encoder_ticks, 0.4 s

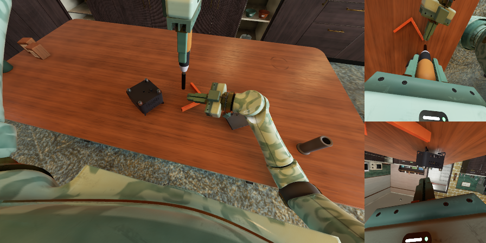R joints 38 16 -35 106 -122 65 99, 493 60 121, 16 95 -27, -94 6 -35, 3. L joints 127 25 -93 95 152 -119 21, 493 88 291, 0 1 -100, -100 0 0, 34. Torso joints 226. Base. Head 14 60. Camera 181 16 482, 48 12 -87, 24 -97 0
2479,2228,1646,3256,656,2788,3175,3,3491,2330,995,3128,3778,699,2283,34,226,0,0,2048,2208,2734

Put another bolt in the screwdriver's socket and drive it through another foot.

2413,2128,1691,3224,693,2753,3300,0,3492,2329,996,3128,3779,699,2283,0,226,0,0,2048,2208,2734
